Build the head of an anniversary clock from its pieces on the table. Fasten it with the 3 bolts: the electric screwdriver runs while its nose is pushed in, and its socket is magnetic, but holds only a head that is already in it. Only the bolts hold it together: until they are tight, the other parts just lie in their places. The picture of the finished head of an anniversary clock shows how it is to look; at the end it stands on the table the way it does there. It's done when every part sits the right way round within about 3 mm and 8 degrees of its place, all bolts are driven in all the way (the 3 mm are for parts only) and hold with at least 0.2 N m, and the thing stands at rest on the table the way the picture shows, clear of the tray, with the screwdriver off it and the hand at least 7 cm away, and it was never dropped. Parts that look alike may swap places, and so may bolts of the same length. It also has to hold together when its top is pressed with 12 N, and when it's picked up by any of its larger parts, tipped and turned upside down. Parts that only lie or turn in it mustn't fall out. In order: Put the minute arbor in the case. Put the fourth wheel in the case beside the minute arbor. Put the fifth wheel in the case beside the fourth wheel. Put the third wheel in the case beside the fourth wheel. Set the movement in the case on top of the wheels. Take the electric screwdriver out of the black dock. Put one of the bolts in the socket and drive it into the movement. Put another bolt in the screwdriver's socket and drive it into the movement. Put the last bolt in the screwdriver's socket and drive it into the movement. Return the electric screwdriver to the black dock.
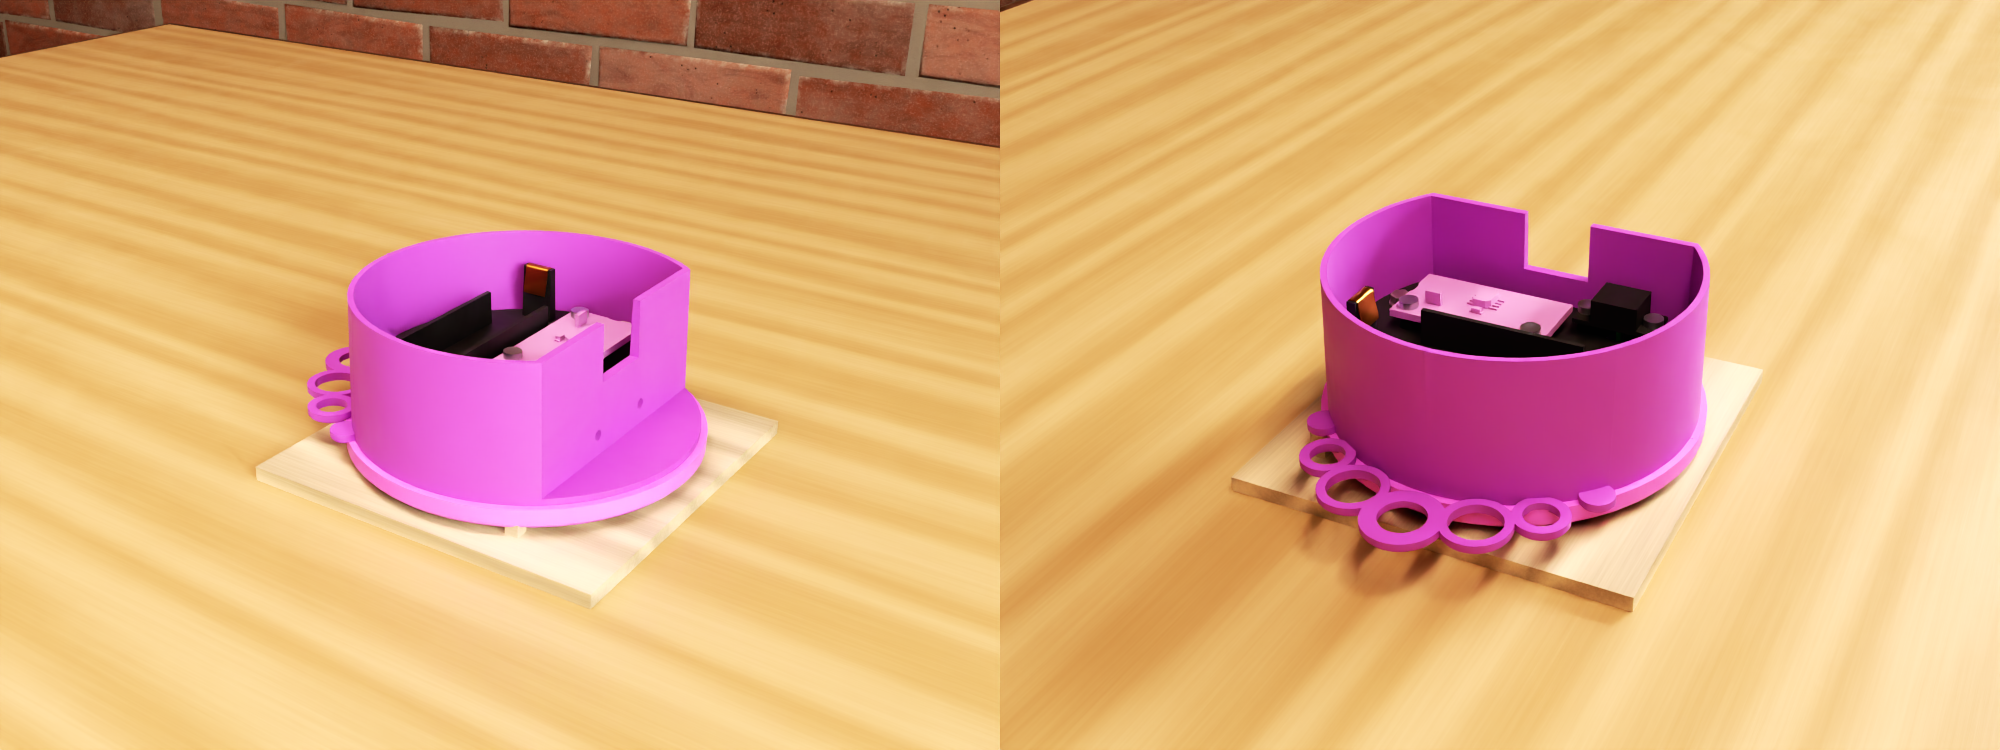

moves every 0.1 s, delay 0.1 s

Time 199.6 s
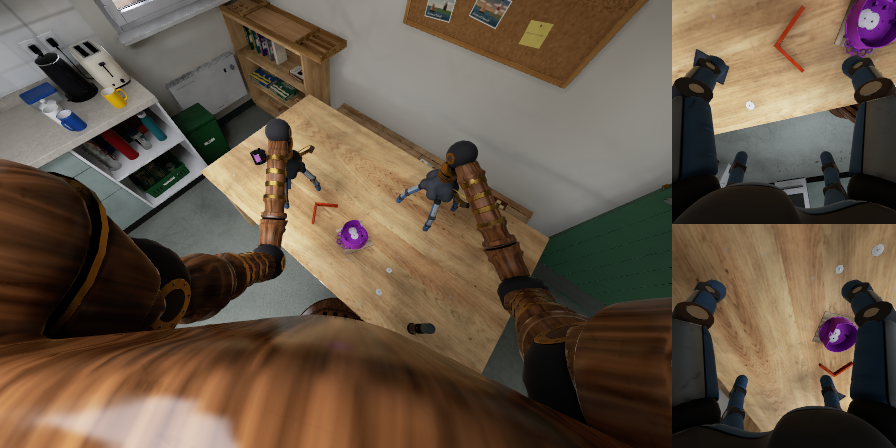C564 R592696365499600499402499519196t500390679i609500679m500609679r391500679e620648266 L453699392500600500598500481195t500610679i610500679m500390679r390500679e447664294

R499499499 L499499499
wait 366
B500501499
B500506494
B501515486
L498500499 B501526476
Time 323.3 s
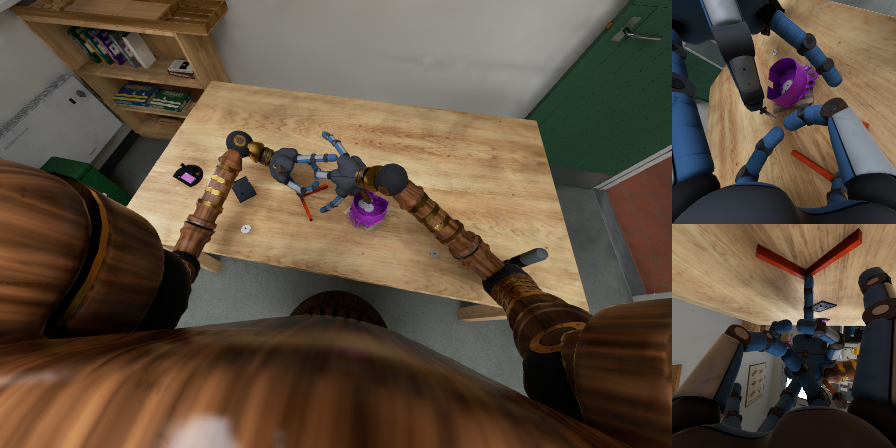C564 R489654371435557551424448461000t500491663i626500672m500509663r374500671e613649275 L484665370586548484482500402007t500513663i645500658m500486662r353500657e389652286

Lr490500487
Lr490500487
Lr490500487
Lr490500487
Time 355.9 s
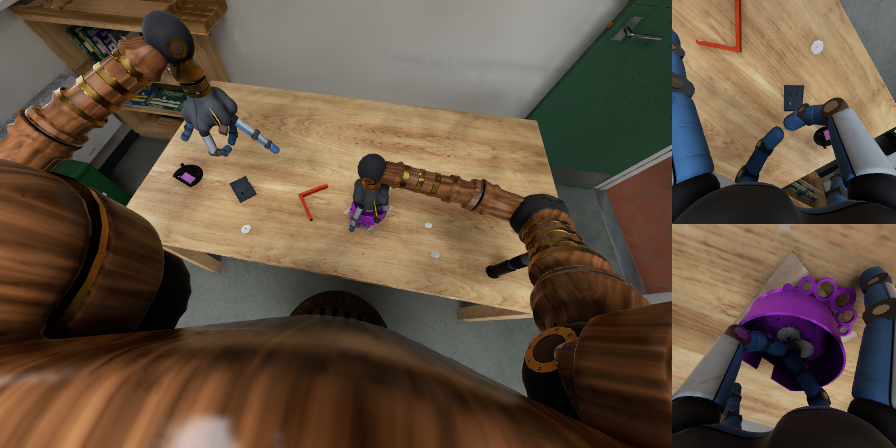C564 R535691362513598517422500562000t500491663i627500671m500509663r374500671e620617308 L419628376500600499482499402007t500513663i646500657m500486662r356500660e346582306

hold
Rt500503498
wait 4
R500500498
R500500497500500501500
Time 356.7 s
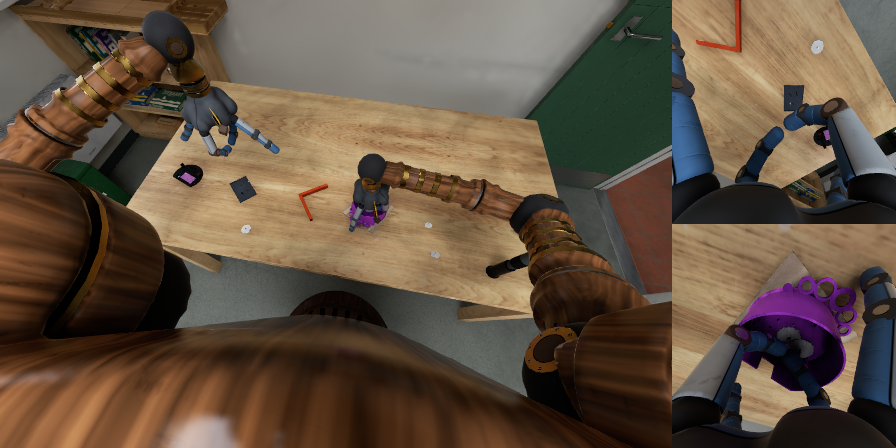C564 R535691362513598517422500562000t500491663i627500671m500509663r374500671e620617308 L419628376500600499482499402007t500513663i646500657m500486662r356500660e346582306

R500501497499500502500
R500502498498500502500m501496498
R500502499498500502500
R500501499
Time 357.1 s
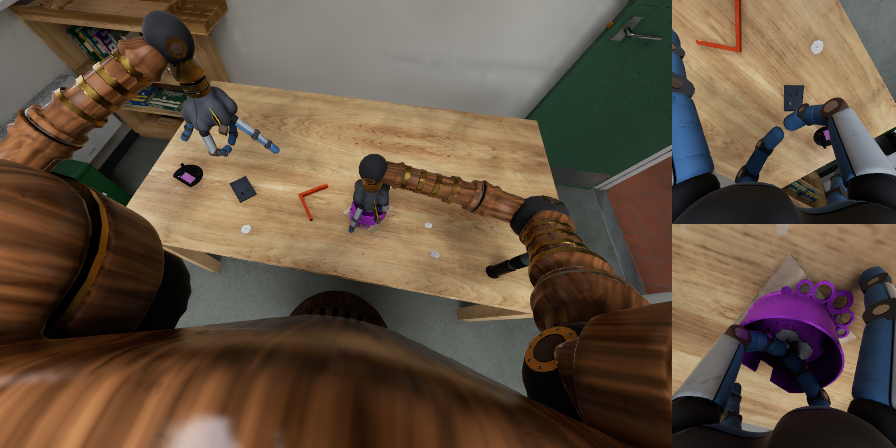C564 R534692361511598515422500562000t500492663i627500671m500509663r374500671e621618307 L419628376500600499482499402007t500513663i646500657m500486662r356500660e346582306

R500500498499500501500
R500500498
hold
Rm500496497
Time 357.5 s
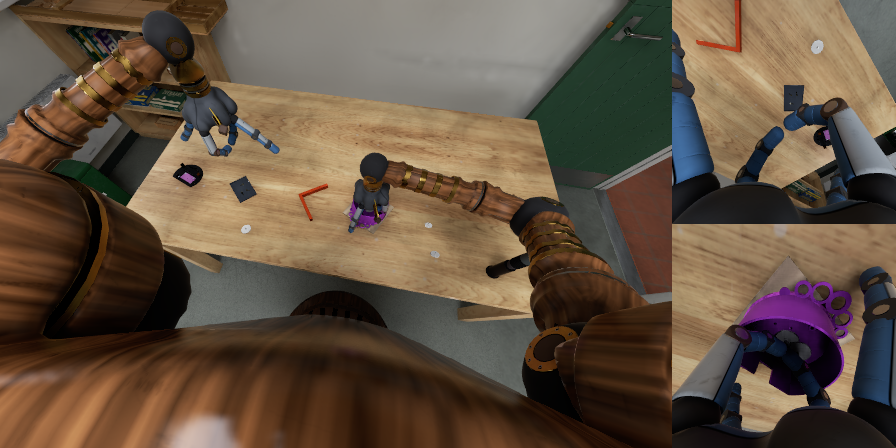C564 R534693361510599513422499562000t500492663i627500671m500509663r374500671e621618307 L419628376500600499482499402007t500513663i646500657m500486662r356500660e346582306

hold
hold
hold
hold
Rt500502498m500497498
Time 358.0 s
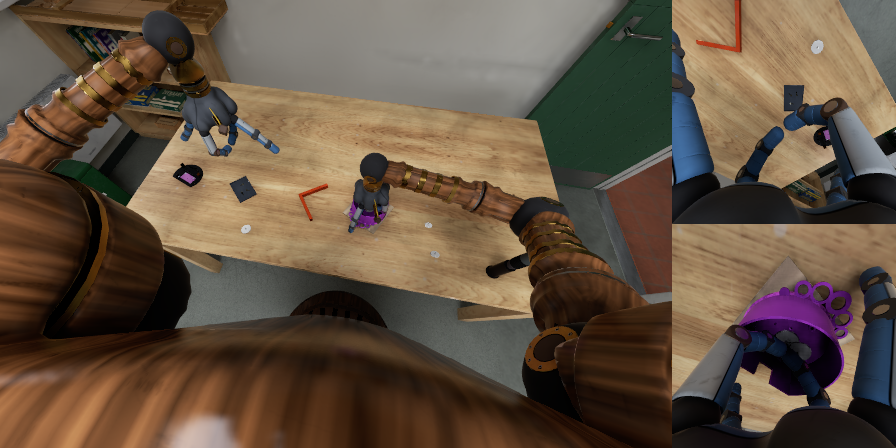C564 R534693361510599513422499562000t500492663i627500671m500509663r374500671e621618307 L419628376500600499482499402007t500513663i646500657m500486662r356500660e346582306

Rt500501499m500499499
Rt500499500m500501500
hold
Rt500498500m500502500
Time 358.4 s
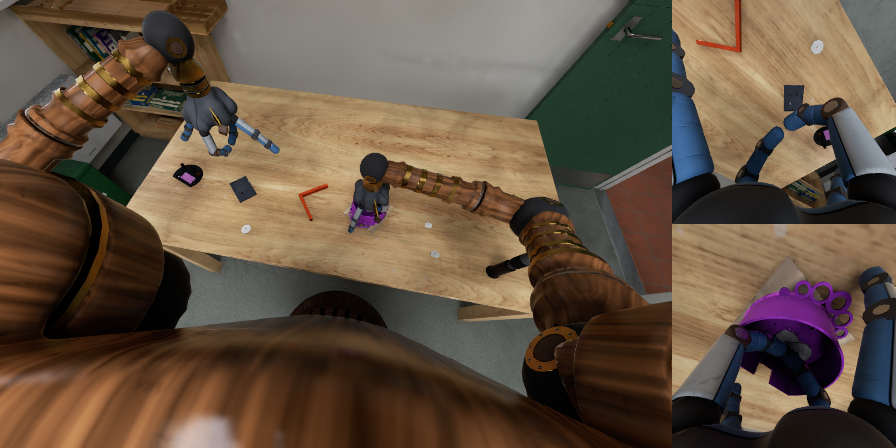C564 R534693361510599513422500562000t500491663i627500671m500510663r374500671e621618307 L419628376500600499482499402007t500513663i646500657m500486662r356500660e346582306

Rt500497500i501500499m500503500r499500499
hold
hold
Rt500498501
hold
Rt500497502
Rm500502501
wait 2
Rm500503501
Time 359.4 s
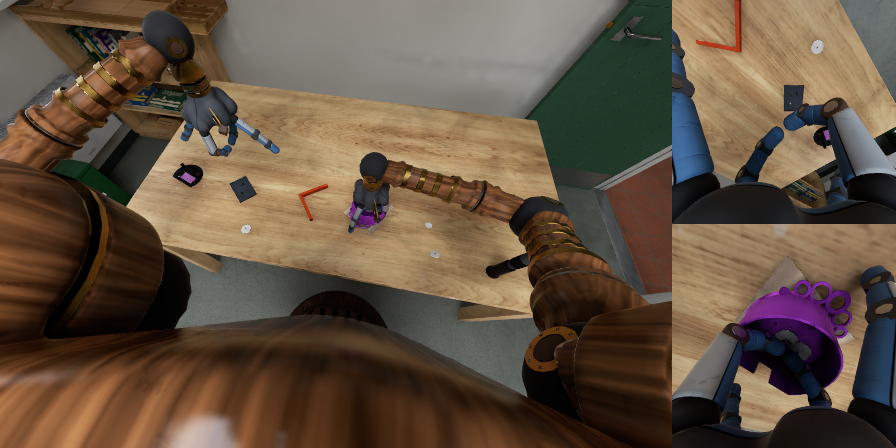C564 R534692361510599513422500562004t500489663i628500670m500512663r373500671e621618307 L419628376500600499482499402007t500513663i646500657m500486662r356500660e346582306

hold
Rm500503502
Rt500497502
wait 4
Rt500497501
R501499499
R501497499
R501494499m500502501
R501490499m500501500
R500486499500500500500t500501500i506500497m500499499r493500497
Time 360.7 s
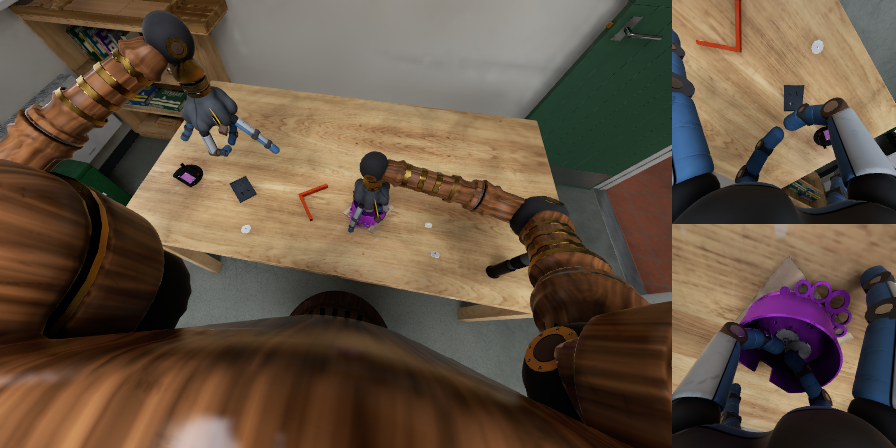C565 R534691361510599513422500562009t500486664i628500670m500514664r373500671e621617307 L419628376500600499482499402007t500513663i646500657m500486662r356500660e346582306

R500482499499500500500t500502499i512500492m500498499r487500492
R501479499498500502500i513500491m500498499r487500491
R501476500496500504500i511500492r490500492e504490504
R502475500493500505500i507500495r493500494
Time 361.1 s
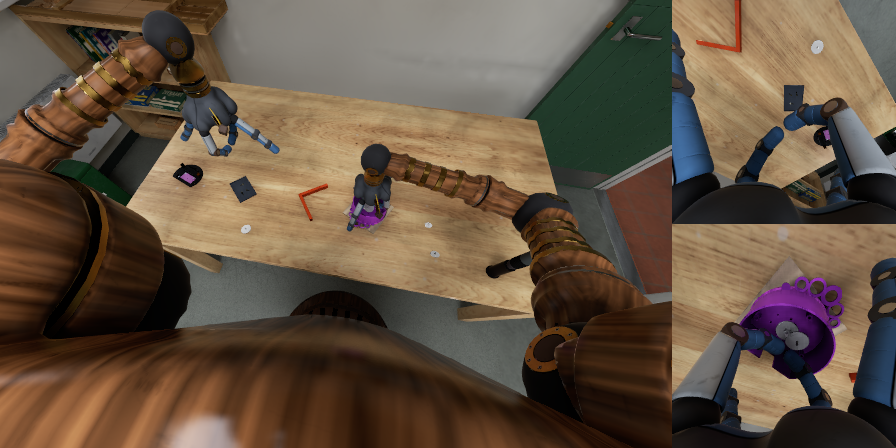C565 R534683361508599511422499562005t500488663i640500662m500512663r360500663e623614309 L419628376500600499482499402007t500513663i646500657m500486662r356500660e346582306

R501477500492500506500i503500497
R501483500493500506500i501500499r497500498
R501489500495500504500i502500498
R501495499i503500497
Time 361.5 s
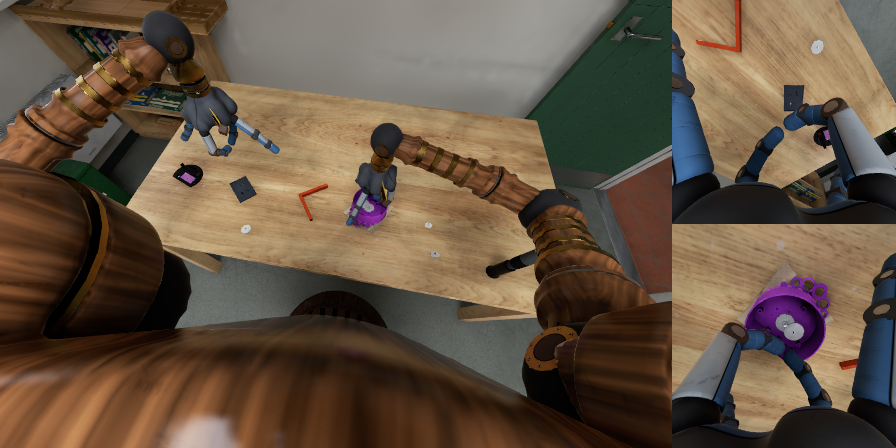C565 R534674361500600501422499562005t500488663i642500661m500512663r354500657e624612309 L419628376500600499482499402007t500513663i646500657m500486662r356500660e346582306

Ri504500496
Ri504500496
Ri503500497
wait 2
Ri503500497
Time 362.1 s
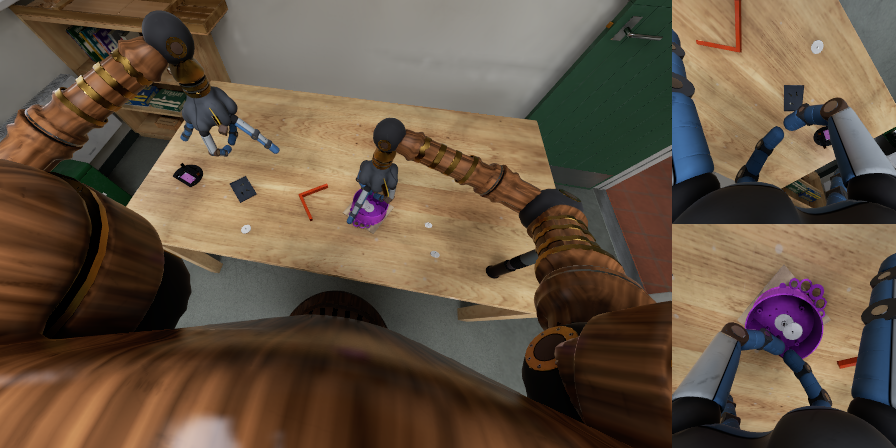C565 R534673361499600500422500562005t500488663i641500662m500512663r354500658e624612309 L419628376500600499482499402007t500513663i646500657m500486662r356500660e346582306

hold
Ri503500497
Ri503500497
Ri503500497
Ri506500494
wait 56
Ri505500496
Rt500488508m500512508
Rt500461519i505500496m500542520
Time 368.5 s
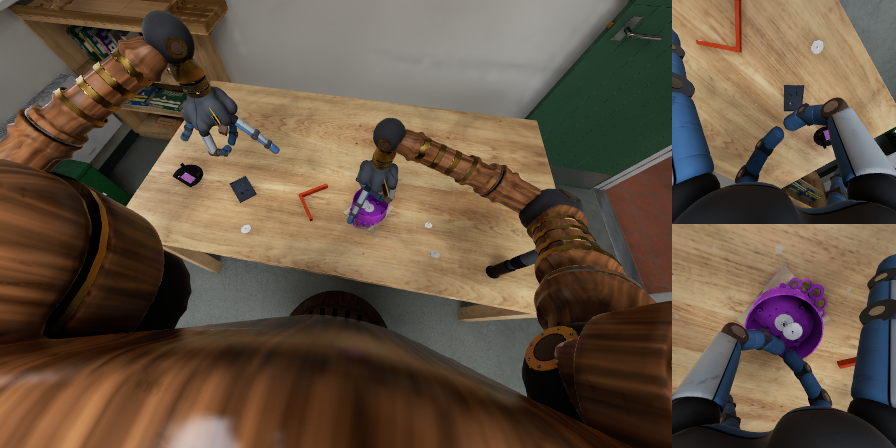C565 R534673361499600500422500562005t500488663i641500662m500512663r354500658e624612309 L419628376500600499482499402007t500513663i646500657m500486662r356500660e346582306

Rt500436520m500568519
Rt500430509i502500498m500577507
Rt500447498m500554497
Rt500467494m500533494
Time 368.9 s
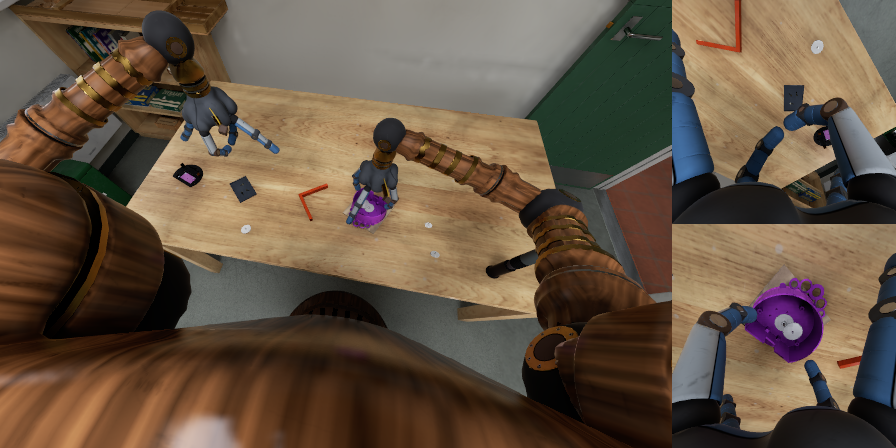C565 R534673361499600500422500562135t500423685i645500658m500577685r354500658e624612309 L419628376500600499482499402007t500513663i646500657m500486662r356500660e346582306

Rm500514496
hold
hold
hold
